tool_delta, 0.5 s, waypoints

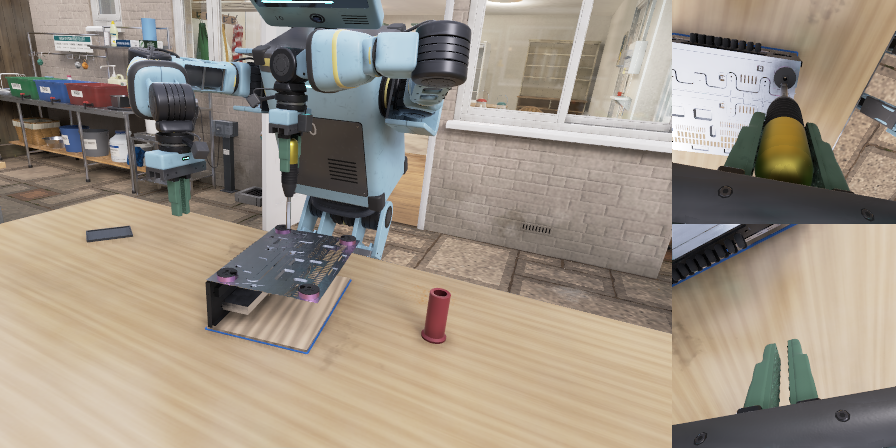R -300 288 824, 0 100 0, -45 0 -89, 9. L -92 211 941, -1 100 0, 37 1 93, 36. Base. Camera 480, 2 35 94, 100 -5 0

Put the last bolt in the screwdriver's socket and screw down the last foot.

R500500500500500500501 L500500504500500500464 B500500500
